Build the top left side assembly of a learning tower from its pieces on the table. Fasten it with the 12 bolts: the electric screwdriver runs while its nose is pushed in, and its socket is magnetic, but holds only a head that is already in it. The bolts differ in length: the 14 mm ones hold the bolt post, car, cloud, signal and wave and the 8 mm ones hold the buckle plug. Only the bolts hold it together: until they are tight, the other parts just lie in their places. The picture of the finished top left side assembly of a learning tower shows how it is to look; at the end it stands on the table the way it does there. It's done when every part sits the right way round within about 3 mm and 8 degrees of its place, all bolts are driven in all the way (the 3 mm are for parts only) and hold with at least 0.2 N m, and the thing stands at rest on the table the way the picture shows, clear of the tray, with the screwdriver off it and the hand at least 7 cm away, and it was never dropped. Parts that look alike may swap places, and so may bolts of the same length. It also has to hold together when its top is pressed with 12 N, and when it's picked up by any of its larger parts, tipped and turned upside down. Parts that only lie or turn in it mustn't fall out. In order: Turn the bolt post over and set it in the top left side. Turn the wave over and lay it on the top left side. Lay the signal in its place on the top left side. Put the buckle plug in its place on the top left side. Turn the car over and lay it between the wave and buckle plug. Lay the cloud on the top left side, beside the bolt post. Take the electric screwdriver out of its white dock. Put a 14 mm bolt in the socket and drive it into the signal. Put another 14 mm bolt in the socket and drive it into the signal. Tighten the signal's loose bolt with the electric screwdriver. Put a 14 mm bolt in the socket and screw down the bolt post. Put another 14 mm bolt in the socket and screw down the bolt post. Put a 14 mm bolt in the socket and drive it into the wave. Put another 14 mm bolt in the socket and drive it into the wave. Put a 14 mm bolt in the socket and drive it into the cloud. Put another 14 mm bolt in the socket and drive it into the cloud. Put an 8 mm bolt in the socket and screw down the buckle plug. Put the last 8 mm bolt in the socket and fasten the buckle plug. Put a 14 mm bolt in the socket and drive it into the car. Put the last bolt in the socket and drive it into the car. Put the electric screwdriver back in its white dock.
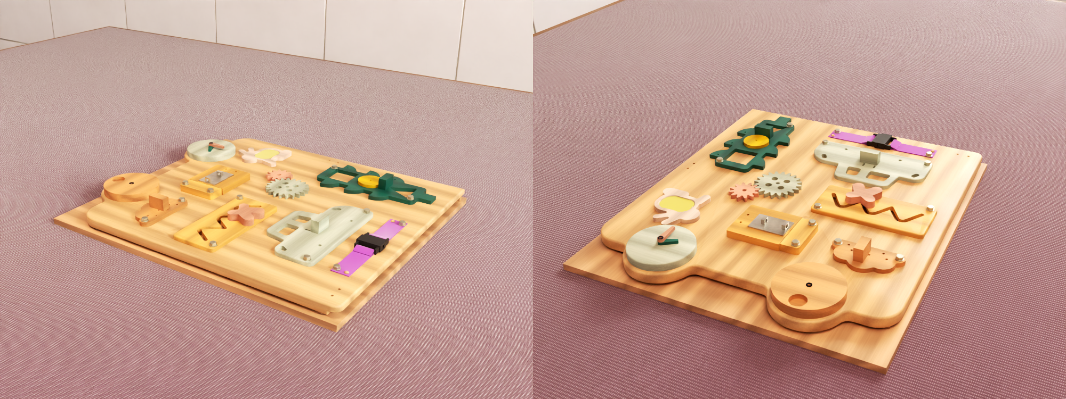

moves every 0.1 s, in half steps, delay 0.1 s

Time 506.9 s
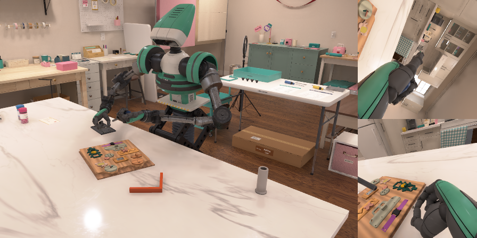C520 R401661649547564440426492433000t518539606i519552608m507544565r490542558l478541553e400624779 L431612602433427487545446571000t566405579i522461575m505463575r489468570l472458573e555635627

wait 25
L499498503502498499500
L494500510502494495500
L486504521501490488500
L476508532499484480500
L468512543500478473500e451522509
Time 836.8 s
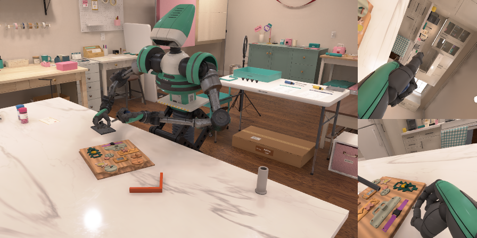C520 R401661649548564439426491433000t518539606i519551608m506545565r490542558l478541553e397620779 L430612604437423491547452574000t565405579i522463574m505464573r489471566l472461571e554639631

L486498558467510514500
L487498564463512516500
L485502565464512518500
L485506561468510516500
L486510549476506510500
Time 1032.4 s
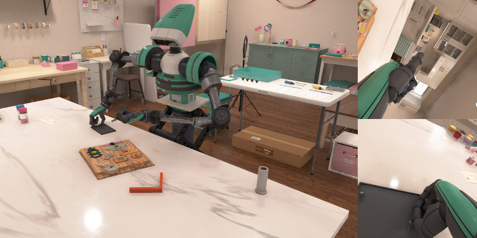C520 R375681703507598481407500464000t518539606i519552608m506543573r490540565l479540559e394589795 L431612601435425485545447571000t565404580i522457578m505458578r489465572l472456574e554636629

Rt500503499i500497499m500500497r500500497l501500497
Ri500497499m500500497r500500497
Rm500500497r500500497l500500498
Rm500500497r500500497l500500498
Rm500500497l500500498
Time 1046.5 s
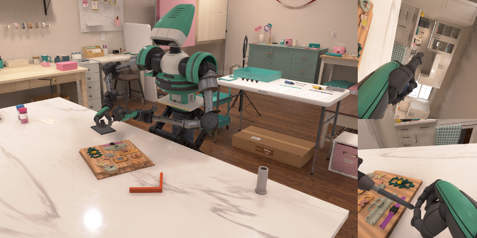C520 R402661650541573446423495436000t518539606i519552608m507545565r490542558l479541553e386605772 L420616623429430493532460586000t565404580i521461575m505462575r489468568l472459572e541645637

R503496501
R503498501
R502500499
Lr500499495
R502498499
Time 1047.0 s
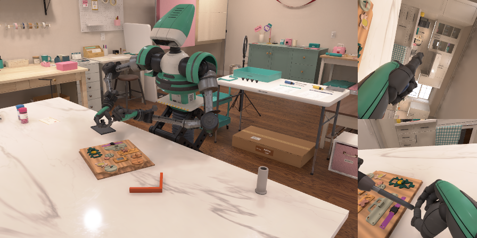C520 R402661650541573446423495436000t517539606i519552608m507545565r490542558l479541553e386605772 L420616623429430494532460586000t565404580i521461575m505462575r489468568l472459572e542645637

hold
hold
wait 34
R498500501
hold
R497502504
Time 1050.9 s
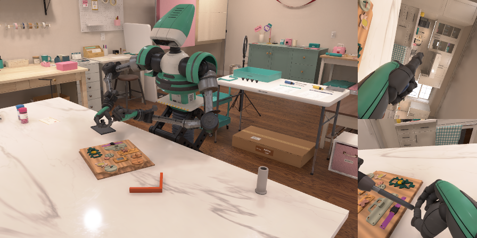C520 R402661649541573446424495436000t517539606i519552608m507545565r490542558l479541553e386605772 L420616623429430494532460586000t565404580i521461575m505462575r489468568l472459572e542645637

R496504504
hold
hold
hold
hold
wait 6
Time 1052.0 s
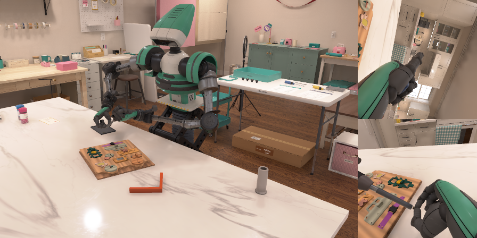C520 R402661650541573446423495436000t517539606i519552608m507545565r490542558l479541553e386605773 L420616623429429493532460586000t565404580i521461575m505462575r489468568l472459572e541645637

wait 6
Rt502503499
hold
hold
Rt500503498
hold
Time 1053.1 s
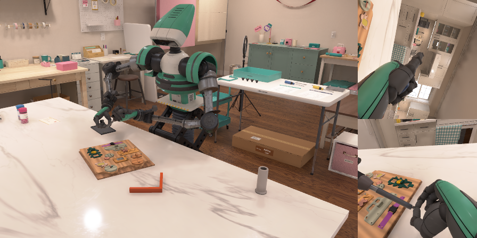C520 R402661650541573446423495436000t519539606i519552608m507545565r490542558l479541553e386605773 L420616623429429493532460586000t565404580i521461575m505462575r489468568l472459572e541645637

hold
hold
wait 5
R504498500
R506498499
R505496497
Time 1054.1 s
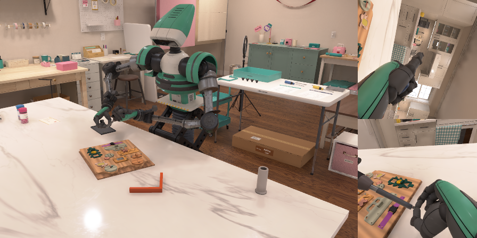C520 R402661650541573446423495436000t519539606i519552608m507545565r490542558l479541553e386605773 L420616623429429493532460586000t565404580i521461575m505462575r489468568l472459572e541645637

hold
hold
R502498499
hold
hold
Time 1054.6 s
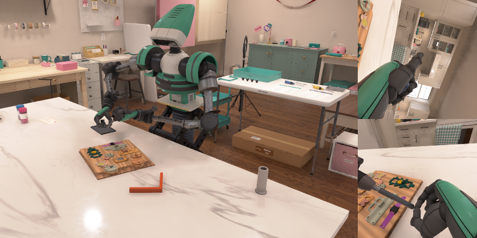C520 R403661650541573446423495436000t518539606i519552608m507545565r490542558l479541553e386605772 L420616623429430493532460586000t565404580i521461575m505462575r489468568l472459572e541645637

hold
hold
R502498499
hold
hold
hold
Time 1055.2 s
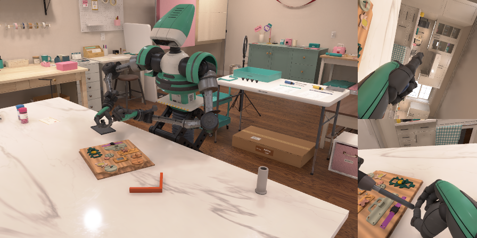C520 R403661649541573446423495436000t518539606i519552608m507545565r490542558l479541553e386605772 L420616623429430494532460586000t565404580i521461575m505462575r489468568l472459572e541645637

R502498499
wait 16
R500498500
R499500503
R497502504
R497504504
hold
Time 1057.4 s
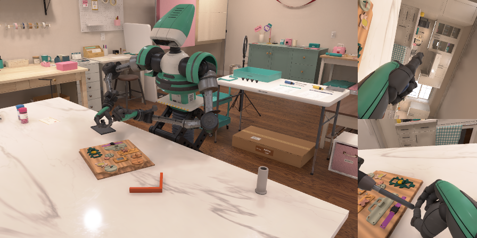C520 R403661650541573446424495436000t518539606i519552608m507545565r490542558l479541553e386605773 L420617624429430494532460586000t565404580i521461575m505462575r489468568l472459572e541645637

hold
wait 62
R498498501
hold
R500498500
R502498499
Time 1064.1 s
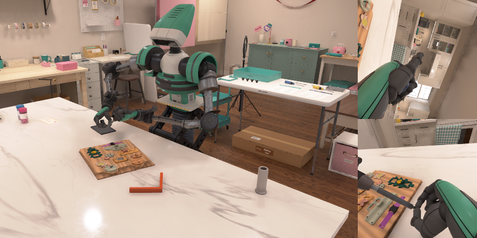C520 R402661650541573446423495436000t518539606i519552608m507545565r490542558l479541553e386605773 L420616623429429493532460586000t565404580i521461575m505462575r489468568l472459572e541645637

R504496498
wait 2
R500500500
hold
R500498500
hold
R503498501
hold
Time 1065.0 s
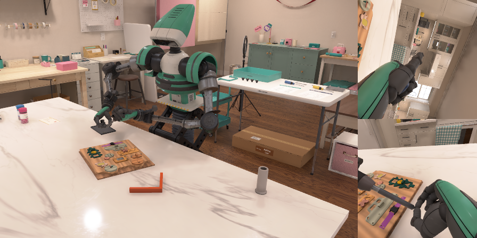C520 R402661650541573446423495436000t518539606i519552608m507545565r490542558l479541553e386605772 L420616623429429493532460586000t565404580i521461575m505462575r489468568l472459572e541645637

hold
hold
R502498499
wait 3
R500498500
hold
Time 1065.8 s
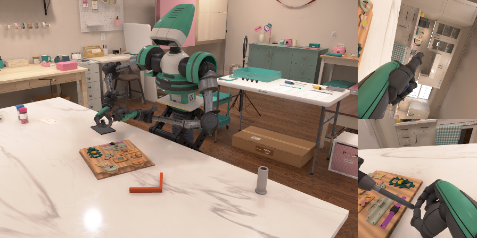C520 R403661650541573446423495436000t518539606i519552608m507545565r490542558l479541553e386605772 L420616623429430494532460586000t565404580i521461575m505462575r489468568l472459572e541645637

hold
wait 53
Rt500503499
hold
hold
hold
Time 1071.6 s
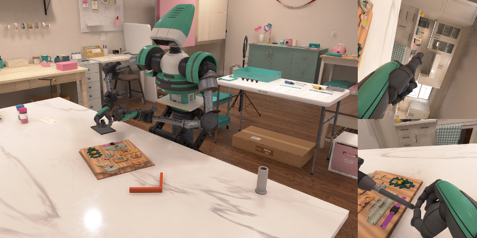C520 R403661650541573446423495436000t518539606i519552608m507545565r490542558l479541553e386605772 L420616623429430494532460586000t565404580i521461575m505462575r489468568l472459572e541645637

R500498500498500501500
R500500500496500502500
R502502499492502502500
R502502499491504504500
R503500501492506506500
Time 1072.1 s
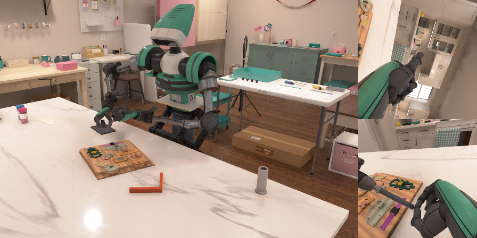C520 R402661649540571442423492437000t518539606i519552608m507545565r490542558l479541553e387607773 L420617623429430494532460586000t565404580i521461575m505462575r489468568l472459572e541645637

R503498501
hold
R500498500504498498500
R499500498506494495500
R499500498507492492500
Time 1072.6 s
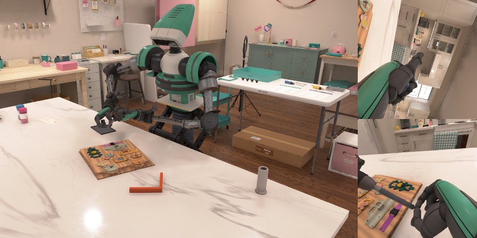C520 R403661649538571441422490438000t518539606i519552608m507545565r490542558l479541553e388608774 L420616623429430494532460586000t565404580i521461575m505462575r489469568l472459572e541645637

R499498498507492492500 Lm500499494
R502498499502498499500
R503498501496504504500
R503498501 Li500500495
Ll500500498
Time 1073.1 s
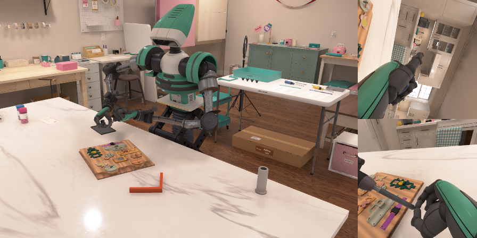C520 R403661649541571443424493436000t517539606i519552608m507545565r490542558l479541553e387607773 L420616623429430494532460586000t565404580i521461575m505462575r489469568l472459572e541645637

hold
L500498500
hold
hold
hold
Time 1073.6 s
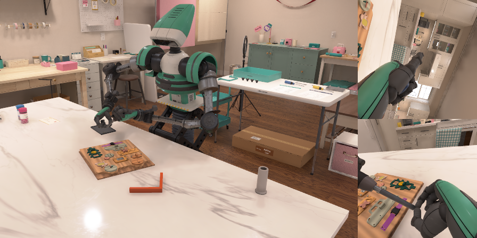C520 R403661649541571443423493436000t517539606i519552608m507545565r490542558l479541553e387607773 L420616624429430493532460586000t565404580i521461574m505462575r489469568l472460572e541645637

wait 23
Rt501503499
hold
hold
hold
hold
hold
Rt500502499i500498499
Rt500501500i500499500
Rt500499500i500501500
Rt500498500i500502500
